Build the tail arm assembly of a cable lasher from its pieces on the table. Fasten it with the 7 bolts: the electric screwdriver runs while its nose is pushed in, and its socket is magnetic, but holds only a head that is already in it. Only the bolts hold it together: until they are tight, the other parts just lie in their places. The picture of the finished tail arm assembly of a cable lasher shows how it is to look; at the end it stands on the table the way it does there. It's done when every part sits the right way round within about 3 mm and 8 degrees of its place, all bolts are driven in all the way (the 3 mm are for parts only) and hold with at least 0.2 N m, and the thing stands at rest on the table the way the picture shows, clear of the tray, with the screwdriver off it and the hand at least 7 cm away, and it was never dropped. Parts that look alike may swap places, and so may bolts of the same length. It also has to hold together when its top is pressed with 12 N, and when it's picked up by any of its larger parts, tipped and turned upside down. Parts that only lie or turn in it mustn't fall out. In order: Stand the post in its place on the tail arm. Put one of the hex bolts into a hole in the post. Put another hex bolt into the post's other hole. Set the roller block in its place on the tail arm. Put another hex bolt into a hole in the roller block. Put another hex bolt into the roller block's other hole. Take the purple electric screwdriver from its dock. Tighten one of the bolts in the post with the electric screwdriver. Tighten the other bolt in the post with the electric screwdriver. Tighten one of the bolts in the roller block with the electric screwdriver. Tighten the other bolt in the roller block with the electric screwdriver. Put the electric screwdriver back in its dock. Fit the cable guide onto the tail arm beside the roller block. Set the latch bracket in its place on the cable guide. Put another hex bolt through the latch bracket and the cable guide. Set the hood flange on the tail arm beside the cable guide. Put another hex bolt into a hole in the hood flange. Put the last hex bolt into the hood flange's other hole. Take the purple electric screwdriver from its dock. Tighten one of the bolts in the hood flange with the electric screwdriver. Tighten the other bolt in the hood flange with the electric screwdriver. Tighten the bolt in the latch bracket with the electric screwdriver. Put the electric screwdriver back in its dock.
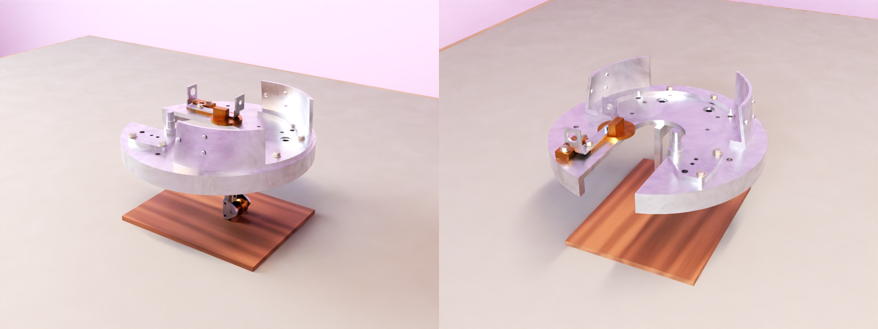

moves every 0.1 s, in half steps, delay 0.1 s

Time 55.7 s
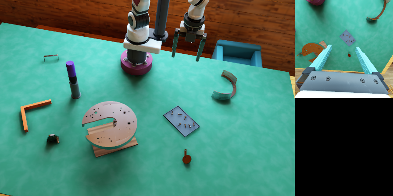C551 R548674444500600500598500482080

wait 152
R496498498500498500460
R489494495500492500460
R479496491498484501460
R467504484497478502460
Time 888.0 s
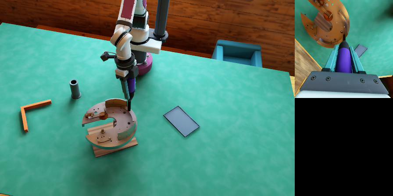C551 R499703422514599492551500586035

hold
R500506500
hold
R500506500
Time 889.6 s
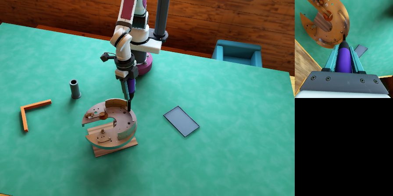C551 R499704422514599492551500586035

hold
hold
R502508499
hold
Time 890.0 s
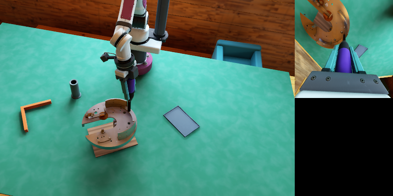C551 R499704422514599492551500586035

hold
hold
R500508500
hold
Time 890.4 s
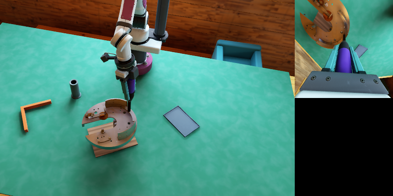C551 R499704422514599492551500586035

hold
hold
hold
R500508500
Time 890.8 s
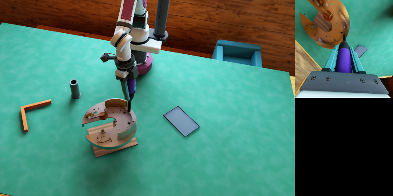C551 R499704422514599492550500586035

hold
hold
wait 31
R500496500
R500480500
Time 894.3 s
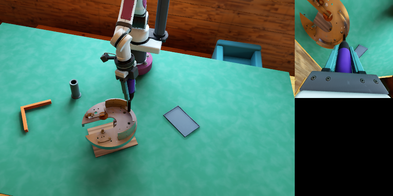C551 R499704422514599492551500586035

R492464489500502500500
R478450469500506500500
R457456447500510500500
R437472432498516501500
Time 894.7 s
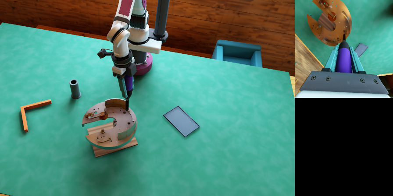C551 R494695416514599492554499584035

R419482435497520502500
R405488450496522501500
R400492478496524501500
R399498510497526502500
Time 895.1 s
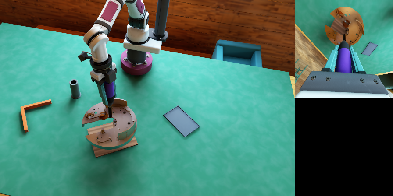C551 R475693406513599489566500575035

R414510532498522501500
R440522540500518503500
R468526530501510502500
R488524514501504502500
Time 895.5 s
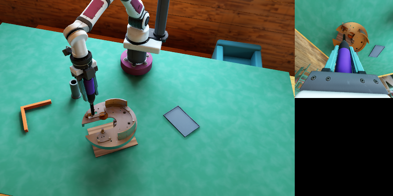C551 R462697412510598486576501565035

R498518504
R501508502
hold
hold
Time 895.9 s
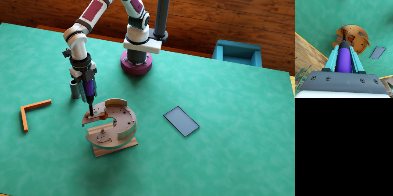C551 R461699413510599487576501565035

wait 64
R499498498
R499500498502500499500
hold
R500500500
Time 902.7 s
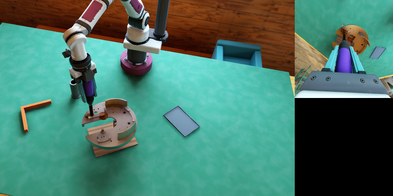C551 R461700413511599488576500565035

R500502500
R500502500
R500502500
R500502500
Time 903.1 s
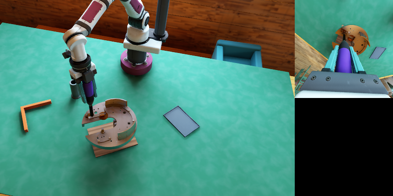C551 R461700412510599487576500565035

R500502500
hold
hold
hold
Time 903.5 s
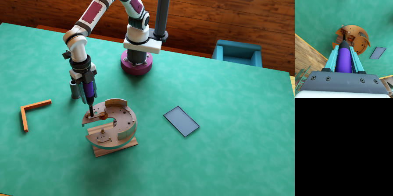C551 R461701412511599487576500565035

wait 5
R500500500
hold
R500502500
hold
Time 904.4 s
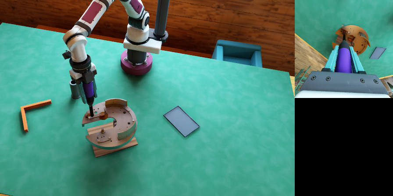C551 R461701412511599487576500565035

R499502498
R499502496
hold
R502502499
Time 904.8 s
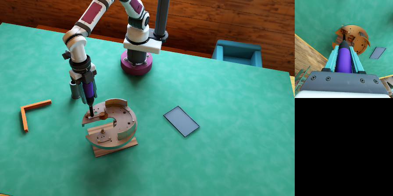C551 R461701412511599488576500565035

R503502500
R502500503
R501502504
R499502506
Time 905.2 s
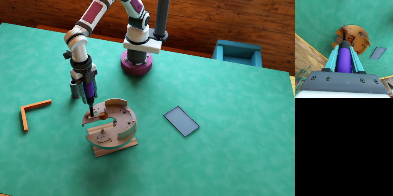C551 R462701413510599487576501565035

R497502502
R496502501
R495500496
R497502495
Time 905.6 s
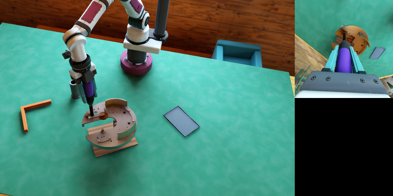C551 R461701413511599488576499565035

R498502494
R500500493
R499500496
R500502500
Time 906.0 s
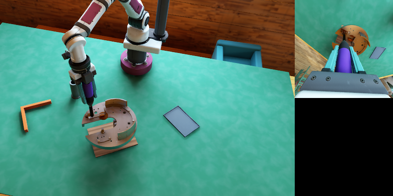C551 R461701412511599488576499565035

R500502503
hold
hold
hold
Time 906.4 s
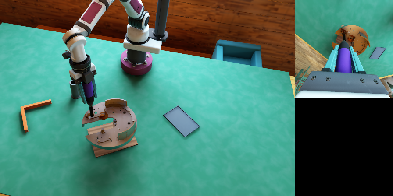C551 R461701413511599488576500565035

hold
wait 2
R500502500
R500504500
R500506500
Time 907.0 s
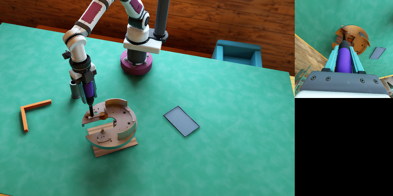C551 R461701413511599487576500565035

hold
hold
R499506498
hold
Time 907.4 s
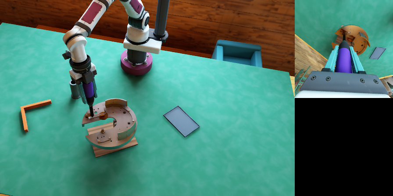C551 R461702413511599487576500565035

R500506500
hold
R498506501
R498508501
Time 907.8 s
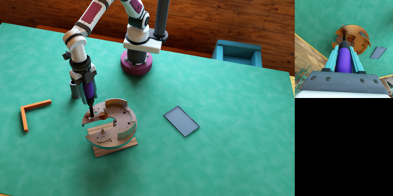C551 R461702412511598486576500565035

hold
hold
hold
hold
hold
R498508501
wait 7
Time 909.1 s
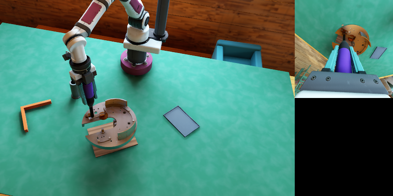C551 R461702412511598486576500565035

hold
hold
R500508503
hold
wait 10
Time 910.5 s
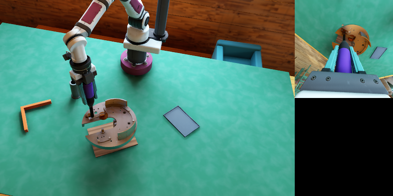C551 R462702412511598486576501565035

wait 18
R497506502
R497504502
R500502503
hold
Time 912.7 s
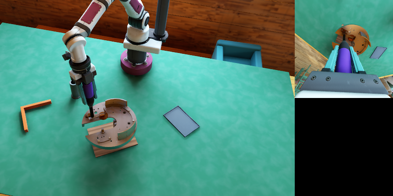C551 R461702412511598486576500565035

R498504501
R500504500
R502504499
R504502502
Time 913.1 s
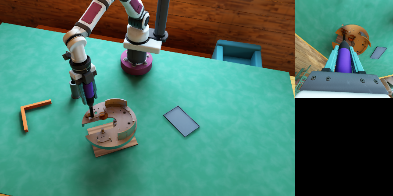C551 R462702412511598487576501565035

R502502506
R500504507
R497504507
R495504506
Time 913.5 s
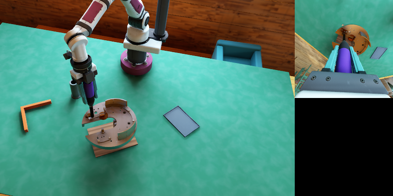C551 R462701412511598486576501565035

R495504503
R494504499
R496504498
R497504495
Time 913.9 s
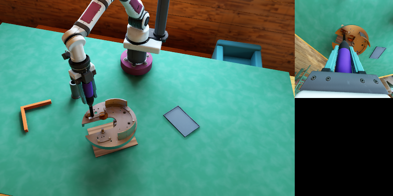C551 R461701413512598487576499565035

R499502496
R503502498
R503502500
R500502503
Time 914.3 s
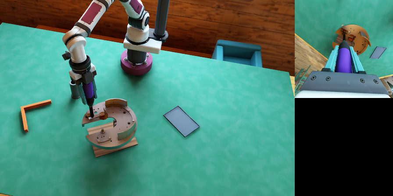C551 R462701412511599487576500565035

R498502504
hold
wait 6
R500504503
R500506503
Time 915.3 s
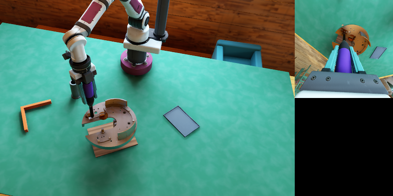C551 R461701412511598486576501565035

R500506503
R500506503
R500506503
R498508501
hold
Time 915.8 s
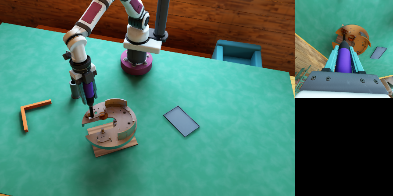C551 R461702412511598486576501565035

hold
R500506503
R500508503
hold
hold
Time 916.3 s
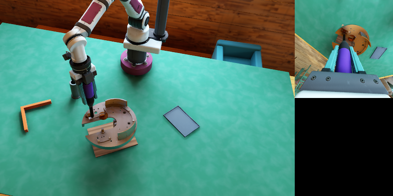C551 R461702412511598486576501565035

hold
hold
R500508503
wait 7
R498510501
hold
R500508503
hold
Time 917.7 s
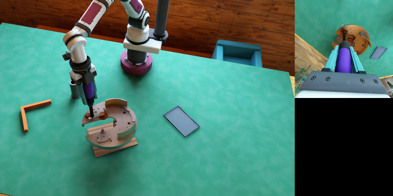C551 R461702412511598486576501565035

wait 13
R500510503
hold
R498508501
hold
hold
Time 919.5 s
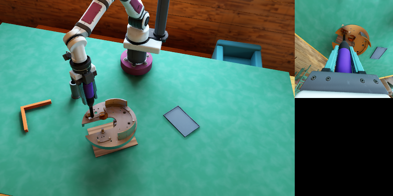C551 R461702412511598486576500565035

R500508503
hold
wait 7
R500504503
hold
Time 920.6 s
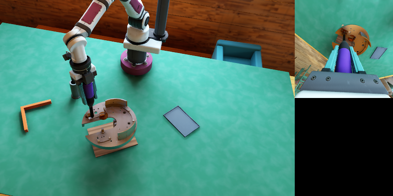C551 R461702412511598486576501565035

R500504503
R498504504
R497504507
R496504508
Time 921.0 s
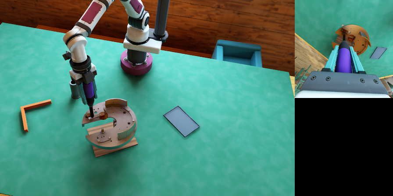C551 R461702412511598486576501565035

R496504508
R496504508
R496504508
R497504507
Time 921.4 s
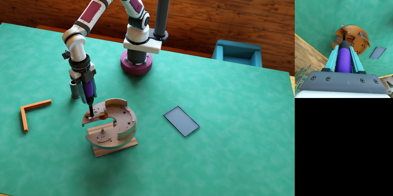C551 R461702414512598486576500565035

hold
R499504498
R503502493
R504498492
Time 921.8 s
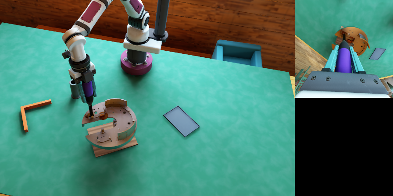C551 R461702414510599488576500565035

R503500493
R503502493
hold
hold
